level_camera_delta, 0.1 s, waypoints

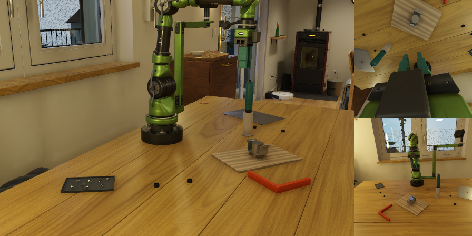R 238 160 1336, 0 100 0, -54 0 -84, 24. Camera 1244, 0 26 97, 100 -1 0

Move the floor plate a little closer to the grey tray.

R539502587500498500500
